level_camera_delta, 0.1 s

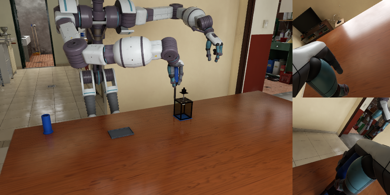R 163 318 1169, 7 99 15, 52 -17 84, 17, tips 21 38 153, 34 75 154, 9 74 155. L 435 228 1421, 0 100 0, -55 0 84, 19, tips 21 -31 153, 23 -85 155, 8 -54 93. Base. Camera 522, 0 33 94, 100 0 0

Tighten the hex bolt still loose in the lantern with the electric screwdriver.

R500503500500500500485t504520494i497485494m500494498 L500500500500500500499t500500500i500500500m500500499 B500500500
